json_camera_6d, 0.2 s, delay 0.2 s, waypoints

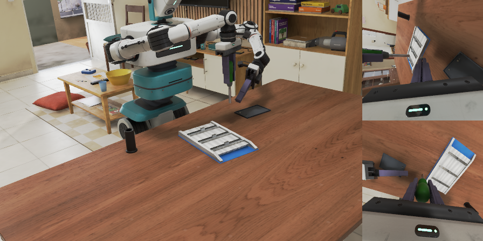R 206 -175 1680, 8 92 38, -61 34 -71, 35. L 263 -98 1794, -49 78 -40, 10 51 86, 2. Base. Camera 722, -7 -92 -39
{"right": {"position": [0.206, -0.175, 1.680], "rotation": [0.785, 0.177, -0.594, -0.614, 0.344, -0.710], "gripper": 0.035}, "left": {"position": [0.263, -0.098, 1.794], "rotation": [-0.869, -0.378, 0.319, 0.095, 0.505, 0.858], "gripper": 0.002}, "base": [0.000, 0.000, 0.000]}

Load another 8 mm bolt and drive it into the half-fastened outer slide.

{"right": {"position": [0.206, -0.176, 1.680], "rotation": [0.784, 0.175, -0.595, -0.615, 0.346, -0.708], "gripper": 0.000}, "left": {"position": [0.256, -0.098, 1.782], "rotation": [-0.762, -0.644, -0.075, -0.369, 0.337, 0.866], "gripper": 0.000}, "base": [0.000, 0.000, 0.000]}
